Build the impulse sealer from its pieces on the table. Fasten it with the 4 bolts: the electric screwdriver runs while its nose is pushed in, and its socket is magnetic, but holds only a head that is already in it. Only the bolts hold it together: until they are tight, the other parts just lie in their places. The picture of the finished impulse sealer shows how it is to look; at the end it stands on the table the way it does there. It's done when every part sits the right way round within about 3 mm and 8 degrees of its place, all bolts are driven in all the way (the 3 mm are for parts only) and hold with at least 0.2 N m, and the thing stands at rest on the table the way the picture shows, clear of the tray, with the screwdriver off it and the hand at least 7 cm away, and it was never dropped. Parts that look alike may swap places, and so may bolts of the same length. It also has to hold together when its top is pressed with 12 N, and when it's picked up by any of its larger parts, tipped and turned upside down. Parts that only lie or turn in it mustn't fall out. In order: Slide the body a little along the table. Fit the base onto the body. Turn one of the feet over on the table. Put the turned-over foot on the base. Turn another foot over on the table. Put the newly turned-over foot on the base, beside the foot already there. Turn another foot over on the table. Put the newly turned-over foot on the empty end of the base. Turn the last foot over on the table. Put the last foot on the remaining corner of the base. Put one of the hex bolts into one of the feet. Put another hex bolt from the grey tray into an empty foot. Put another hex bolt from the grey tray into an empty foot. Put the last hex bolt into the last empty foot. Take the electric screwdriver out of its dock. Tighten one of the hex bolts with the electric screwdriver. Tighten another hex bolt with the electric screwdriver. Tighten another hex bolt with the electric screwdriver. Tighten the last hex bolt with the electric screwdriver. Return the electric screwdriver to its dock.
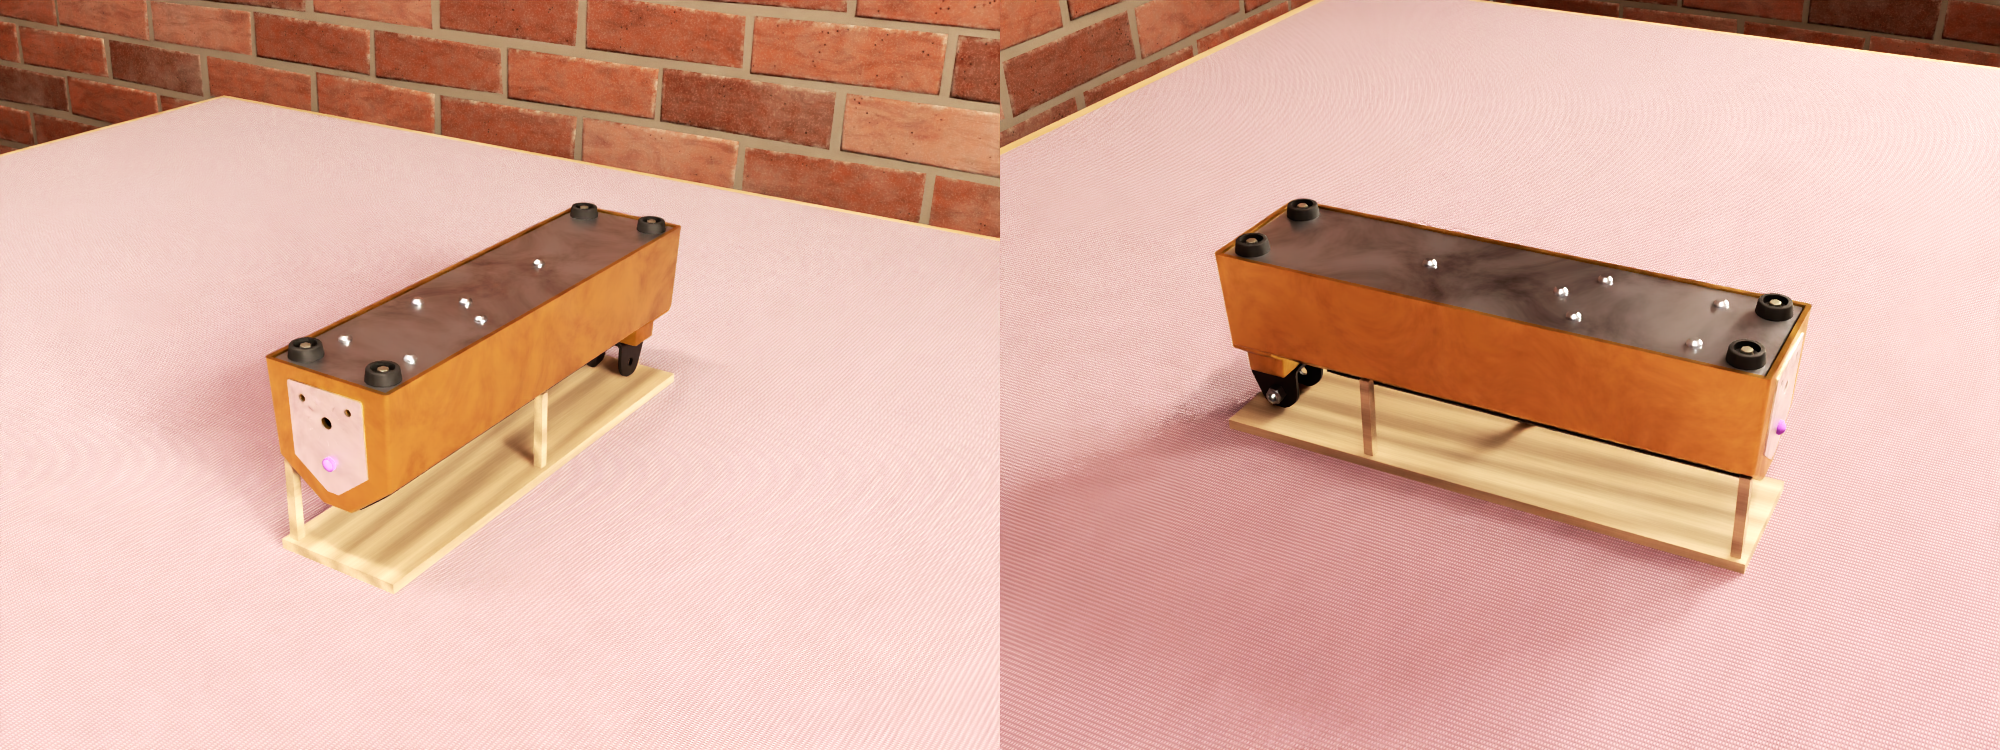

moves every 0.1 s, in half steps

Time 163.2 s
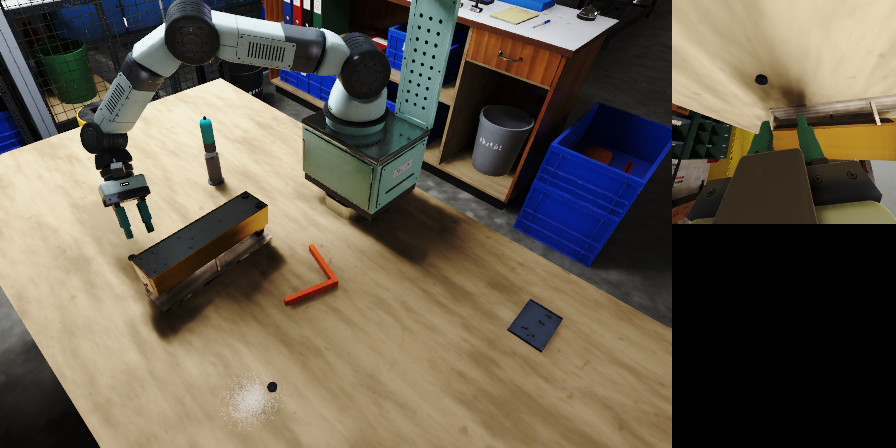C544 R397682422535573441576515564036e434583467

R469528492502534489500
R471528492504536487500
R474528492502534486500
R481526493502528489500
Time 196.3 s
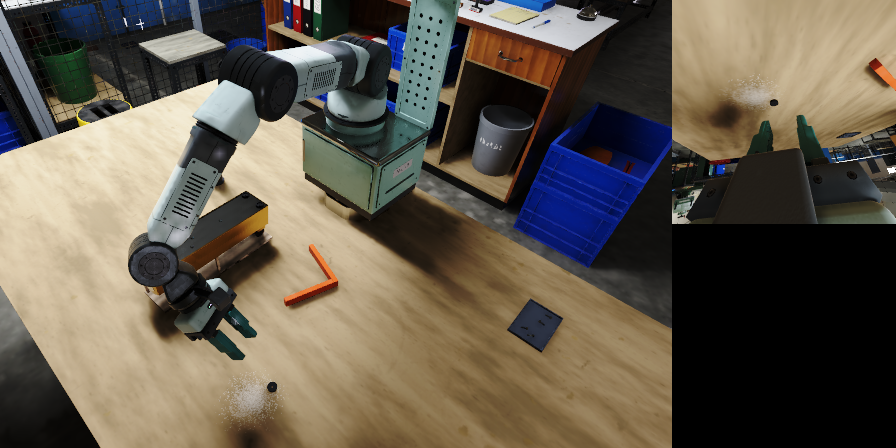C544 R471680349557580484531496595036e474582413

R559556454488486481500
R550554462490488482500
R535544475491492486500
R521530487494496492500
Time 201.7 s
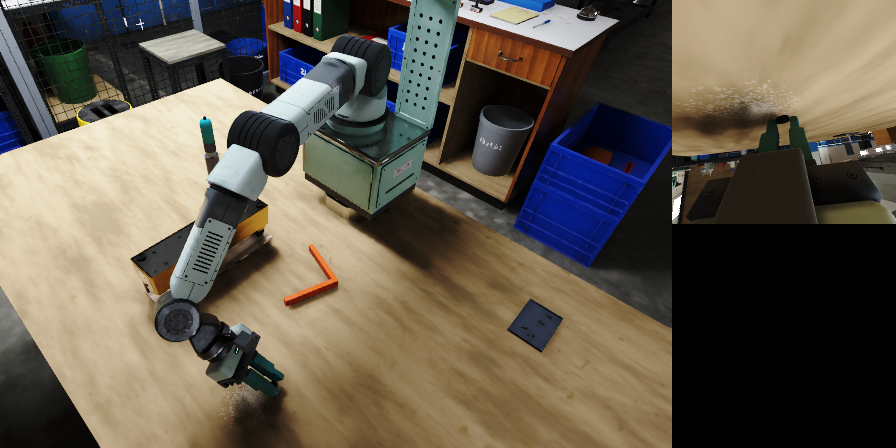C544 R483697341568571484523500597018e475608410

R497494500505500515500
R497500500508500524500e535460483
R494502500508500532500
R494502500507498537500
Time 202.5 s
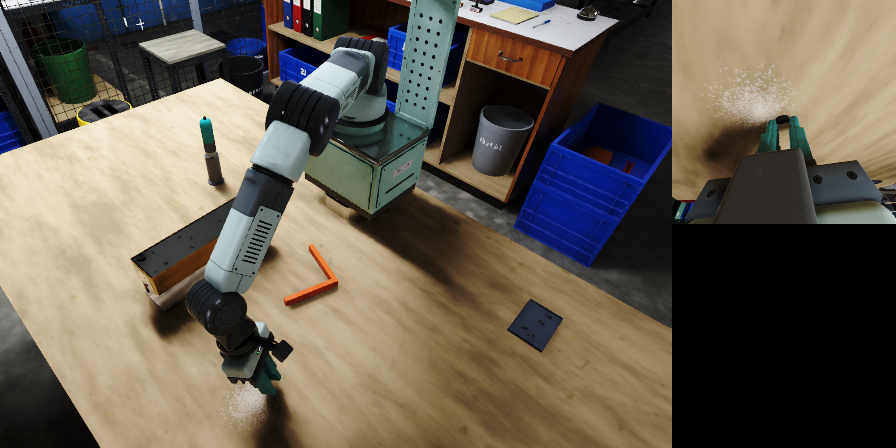C544 R481697342532595492523500597018e493591403

R493504502510500536500
R494502500508500535500
R496502502508500532500
R503504500505500524500
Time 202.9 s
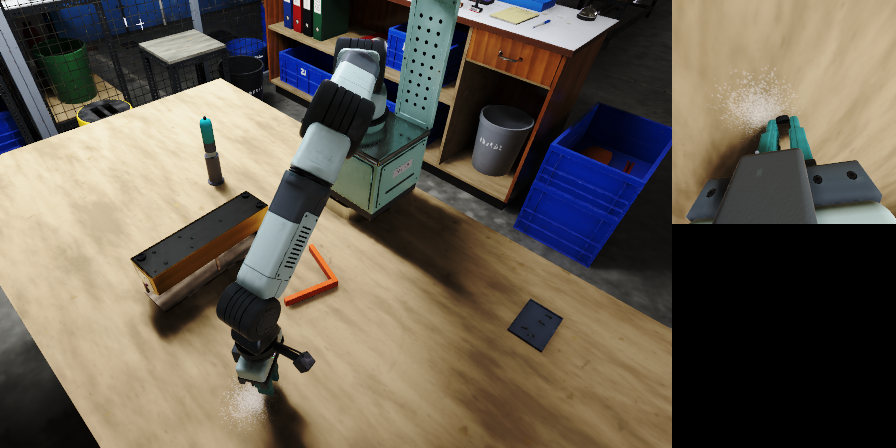C544 R479697342504600499523500597018e506589400

R510504498503500514500
R513504498502500507500
R514506497
R514506497
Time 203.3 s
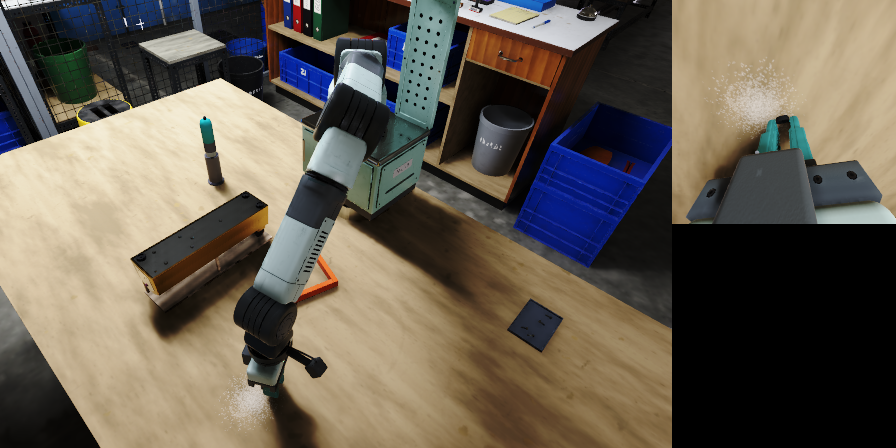C544 R482698341499600500523500597018e512590399

R515506495
R518508495
R517508494
R518510495
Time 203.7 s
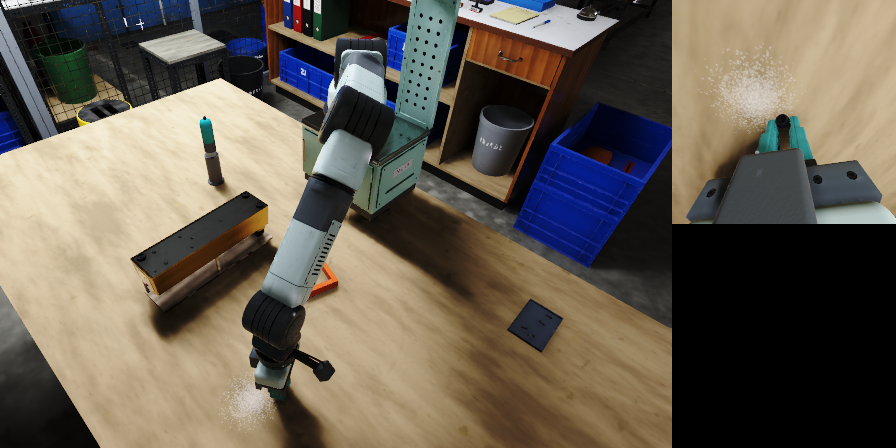C544 R485699341499600500523500597019e514591399

R516508498
R516506498
R511504497
R508502497
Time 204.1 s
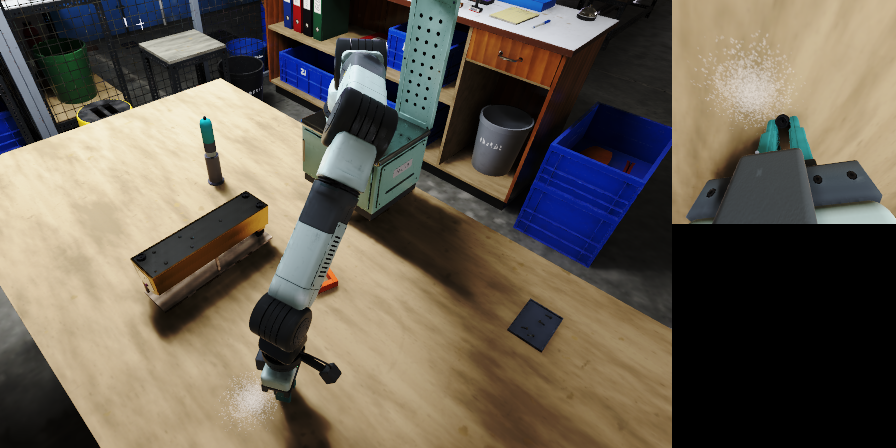C544 R488700340499600500523500597018e515592399

R504502498500500500514
R503502500500500500509
hold
hold
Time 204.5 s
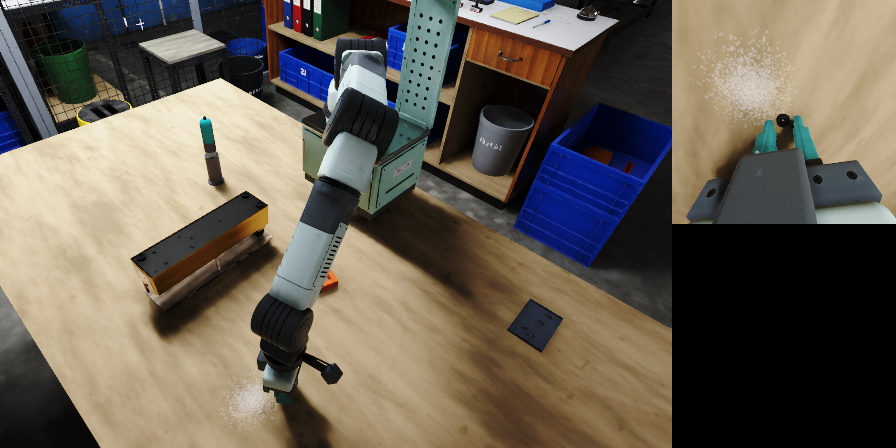C544 R488700340499600500523500597027e515592399

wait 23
R497502500
R493500502
R489498503
R487498505
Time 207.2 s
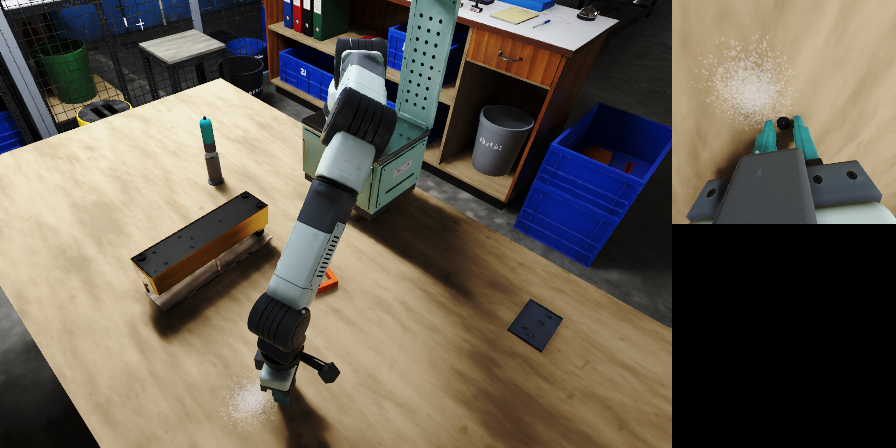C544 R487700340500600500523500597027e515592399

R493498502
hold
R497500500500500500496
hold
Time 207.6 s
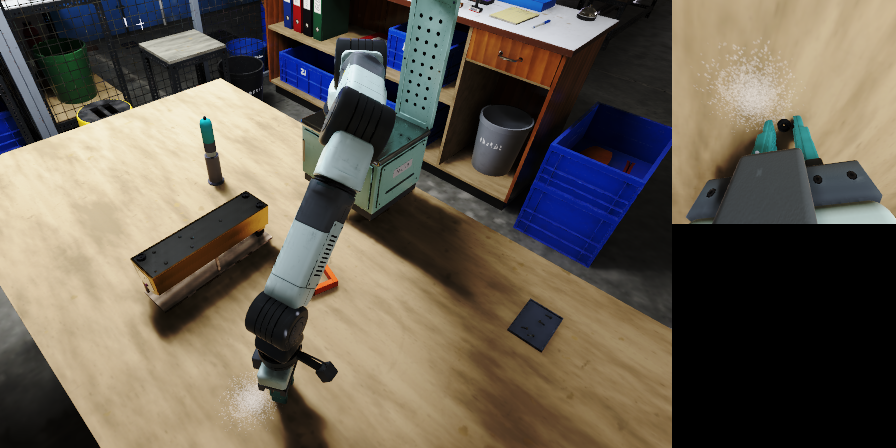C544 R486700340500600500523500597027e514591399

R500500500
R501500499500500500496
R500500500
R499500501500500500496
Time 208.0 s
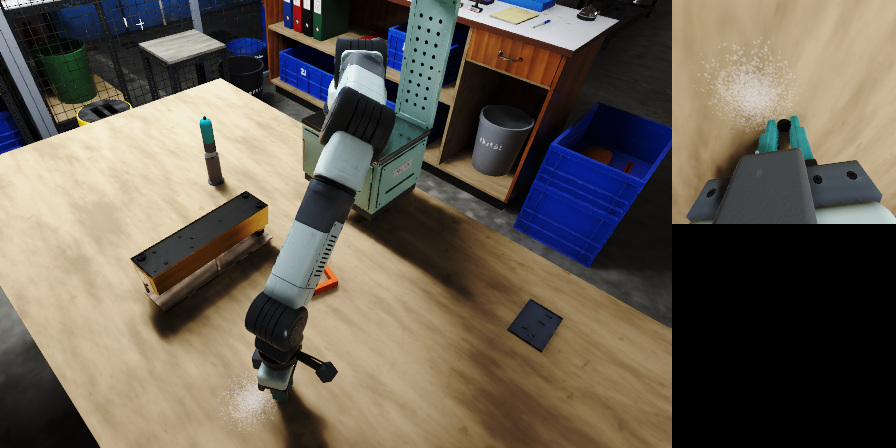C544 R486700341500600500523500597018e514591399

hold
hold
hold
R500500500500500500496
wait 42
R500498500
R500494500
R499490501
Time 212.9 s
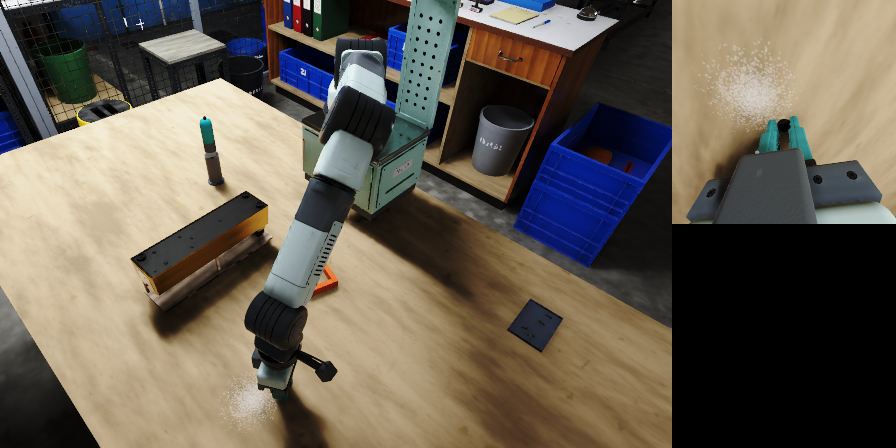C544 R486699341500600500523500597018e514591399

R489484506500496500500
R479478513500492500500
R461468527500484500500
R445460538500476500500
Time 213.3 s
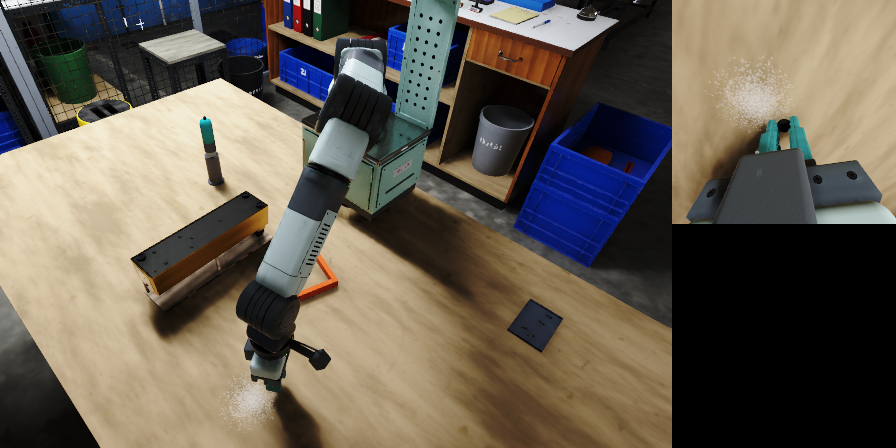C544 R483696343500600500519500598018e512585400

R428452547501468499500
R422452553501464499500
R421454555500464500500
R421456555500464500500
